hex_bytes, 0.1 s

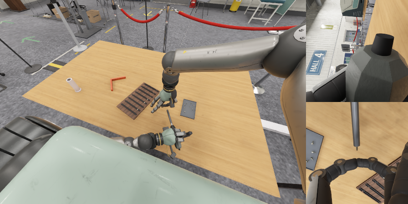R 82 532 340, 1 100 -7, -98 0 -21, 0, tips 0 -7 128, 23 91 138, 0 5 130, -23 86 140. L 189 526 170, 98 0 18, 0 100 1, 0, tips 0 -3 137, 23 33 50, 0 16 76, -23 33 49. Base. Head 20 55. Camera 636, 0 82 57, 100 0 0

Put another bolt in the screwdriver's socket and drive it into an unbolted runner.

79E7DB8007EB80086BFFF8007DC80580080080080082680A8008397E1800800800800800800FFF800800800800800800800800800800800800800800800800800
